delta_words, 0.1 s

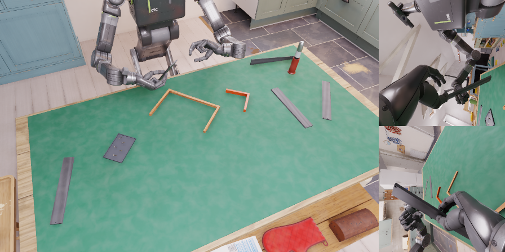R -115 830 1024, 76 -12 64, 56 62 -55, 0, tips 16 40 123, 24 55 124, 6 56 124, -10 43 56, -22 42 50. L 28 801 1117, -78 34 -53, 61 62 -50, 24, tips 15 -30 123, 23 -69 125, 6 -69 124, -9 -40 64, -21 -39 58. Base. Camera 1826, 0 76 65, 100 -1 0

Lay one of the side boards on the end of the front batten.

R right 45 up 7 away 7 tipaway 10 cw 3 tipright 5 close 1t501512496i499493497m500493497r500500500l500500500 L left 19 down 13 near 10 cw 1 tipright 1 open 10t499507501i500498500m500498501r499500502l500500501 B500500500
